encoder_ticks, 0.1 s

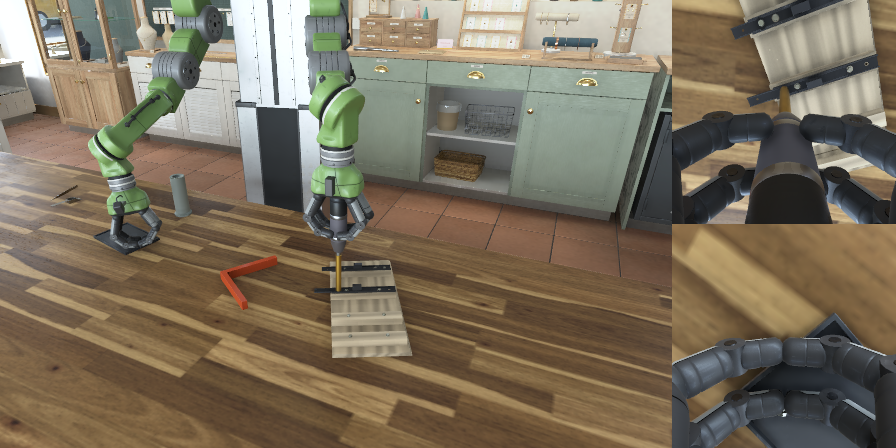R joints 6 -28 68 32 34 -80 78, 444 -190 2, 11 17 -98, 43 -90 -10, 0, tips 18 -6 129, 18 6 129, -18 7 128, -18 -7 129. L joints 17 7 50 40 40 -118 -72, 552 339 148, 2 0 -100, 9 100 0, 14, tips 19 16 129, 18 -14 130, -18 -9 128, -18 11 129. Torso joints 800. Base. Camera 1336 531 589, -86 -21 -46, -23 97 -1
2113,1729,2827,2417,2432,1133,2939,0,18,-6,129,18,6,129,-18,7,128,-18,-7,129,2240,2128,2615,2504,2506,702,1231,14,19,16,129,18,-14,130,-18,-9,128,-18,11,129,800,0,0,2048

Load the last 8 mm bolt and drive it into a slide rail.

2112,1733,2812,2434,2434,1126,2943,0,18,-4,128,18,4,127,-18,5,128,-18,-3,127,2241,2129,2619,2482,2497,723,1218,0,18,10,126,18,-3,124,-18,-5,126,-18,4,126,799,0,0,2048
